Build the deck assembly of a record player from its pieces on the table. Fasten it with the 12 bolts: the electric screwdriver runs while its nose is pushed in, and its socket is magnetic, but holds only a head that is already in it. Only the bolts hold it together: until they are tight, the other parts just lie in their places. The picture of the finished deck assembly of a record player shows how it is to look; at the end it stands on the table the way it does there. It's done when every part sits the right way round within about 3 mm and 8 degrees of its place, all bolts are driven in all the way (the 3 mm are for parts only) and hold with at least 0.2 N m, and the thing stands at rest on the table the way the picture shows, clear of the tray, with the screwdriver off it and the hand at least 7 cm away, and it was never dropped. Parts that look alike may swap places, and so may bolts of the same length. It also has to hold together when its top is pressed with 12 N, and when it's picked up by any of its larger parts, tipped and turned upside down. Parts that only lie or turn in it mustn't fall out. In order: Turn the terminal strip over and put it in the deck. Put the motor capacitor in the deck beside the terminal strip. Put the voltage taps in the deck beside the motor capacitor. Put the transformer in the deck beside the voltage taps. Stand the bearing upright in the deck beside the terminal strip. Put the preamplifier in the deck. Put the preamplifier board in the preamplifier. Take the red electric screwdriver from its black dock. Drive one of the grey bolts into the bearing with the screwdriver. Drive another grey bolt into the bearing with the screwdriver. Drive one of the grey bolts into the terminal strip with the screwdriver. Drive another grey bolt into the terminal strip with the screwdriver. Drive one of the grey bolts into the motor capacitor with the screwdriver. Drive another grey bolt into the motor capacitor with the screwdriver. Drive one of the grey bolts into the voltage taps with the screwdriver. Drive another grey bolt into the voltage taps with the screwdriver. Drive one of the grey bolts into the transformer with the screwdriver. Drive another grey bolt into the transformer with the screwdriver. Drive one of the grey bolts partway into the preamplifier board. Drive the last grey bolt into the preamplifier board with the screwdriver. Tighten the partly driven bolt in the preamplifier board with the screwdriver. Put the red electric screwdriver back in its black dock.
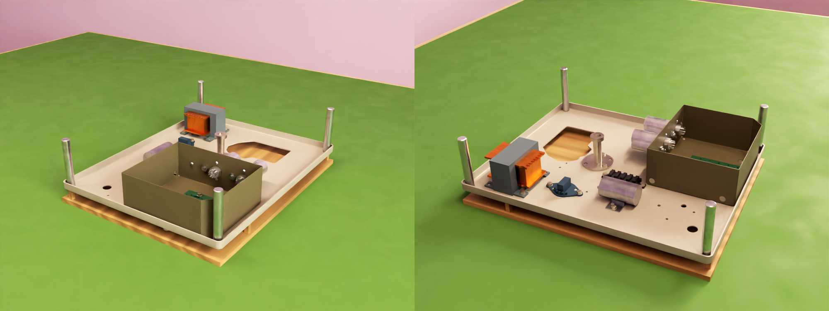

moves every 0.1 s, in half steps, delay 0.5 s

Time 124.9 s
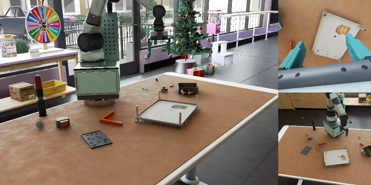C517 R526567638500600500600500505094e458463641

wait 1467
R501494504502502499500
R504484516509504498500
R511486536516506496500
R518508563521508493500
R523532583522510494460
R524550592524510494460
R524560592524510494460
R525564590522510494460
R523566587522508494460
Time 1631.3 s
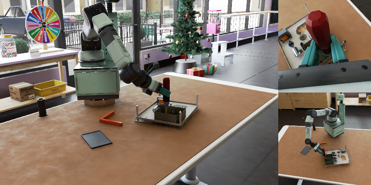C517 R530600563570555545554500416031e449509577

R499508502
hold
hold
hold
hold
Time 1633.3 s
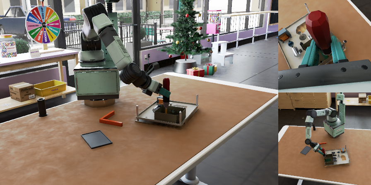C517 R530601563570555545554500416031e449510577

hold
hold
hold
hold
R502508501
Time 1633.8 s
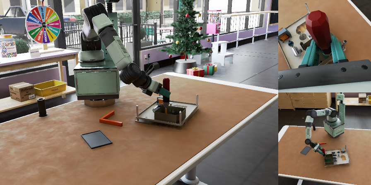C517 R530601563570555545554500416031e449510577

hold
hold
hold
hold
hold
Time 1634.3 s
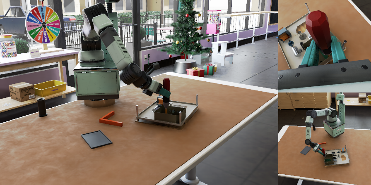C517 R530601563570555545554501416031e449510577

hold
hold
hold
hold
hold
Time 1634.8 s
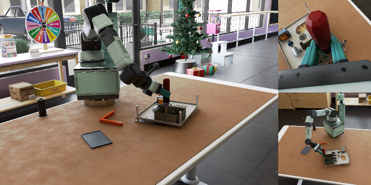C517 R530601563570555545554501416031e449510577

hold
hold
hold
hold
hold
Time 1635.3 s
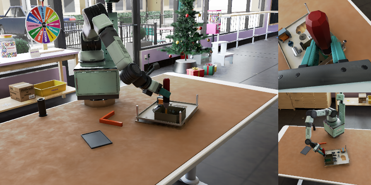C517 R530601563570555545554501416031e449510577

hold
hold
R501504502
R501494502
R501482502
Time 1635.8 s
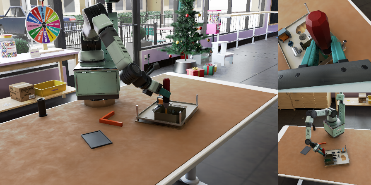C517 R530601563570555545554501416031e449510577

R501476502
R500468500
R498470499
R498474499
R500484500
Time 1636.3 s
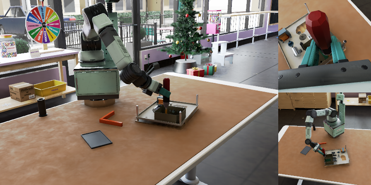C517 R530601563570555545554500416031e449510577

hold
R500498500
hold
hold
hold
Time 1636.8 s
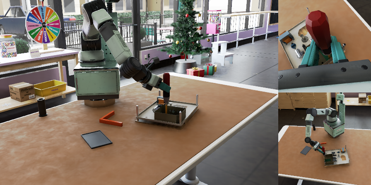C517 R530594563570555545554500416031e448505579

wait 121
R503492503500504500500
R507488506499510502500
R509486505496518505500
R509490505496528507500
R510490503498534506500
R506492502499536504500
R502492501498536501500
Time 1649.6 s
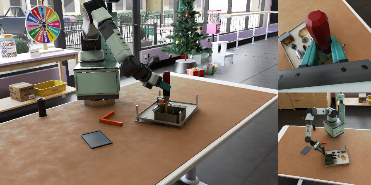C517 R530593563571555543552500415031e448504580

R500492500498536499500
R496492499501536498500
R494490498501534496500
R492492500502530494500
R492494500502526494500
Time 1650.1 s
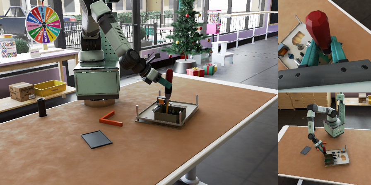C517 R533591564577560522527500404031e446495585

R494494500502522494500
R496494501500516494500
R496498499
hold
R501498498500502500500
